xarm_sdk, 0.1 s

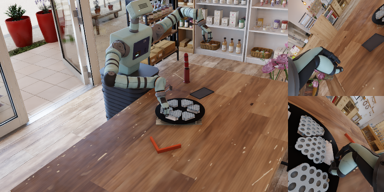R 540 -331 41, -3 2 -100, 76 -65 -3, 7, tips 15 25 91, 15 54 92, 5 36 62. L 469 332 296, 0 0 -100, -98 18 0, 10, tips 13 -27 105, 18 -51 105, 3 -50 105. Base. Camera 1396 -1573 1007, -55 68 -48, 80 60 -7
right.set_servo_cartesian([539.9, -330.5, 40.5, -178.0, -0.1, 49.6])
right.set_gripper_position(75)
right.move_thumb(14.8, 25.3, 90.8)
right.move_index(14.6, 54.0, 91.8)
right.move_middle(5.3, 36.1, 62.5)
left.set_servo_cartesian([468.9, 331.8, 295.5, -180.0, 0.3, -100.2])
left.set_gripper_position(109)
left.move_thumb(12.9, -27.5, 104.9)
left.move_index(17.9, -50.6, 105.3)
left.move_middle(3.4, -50.3, 105.1)
base.move(0.0, 0.0, 0.0)

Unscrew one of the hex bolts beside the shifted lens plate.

right.set_servo_cartesian([540.1, -330.4, 39.6, -178.1, 0.1, 48.7])
right.move_thumb(14.7, 25.4, 90.8)
right.move_index(14.5, 53.7, 91.8)
right.move_middle(5.3, 36.1, 62.6)
left.set_servo_cartesian([468.8, 331.7, 295.6, -180.0, 0.2, -100.2])
left.set_gripper_position(108)
left.move_thumb(12.8, -27.6, 104.9)
left.move_index(18.1, -51.0, 105.0)
left.move_middle(3.4, -50.4, 105.2)
base.move(0.0, 0.1, 0.0)
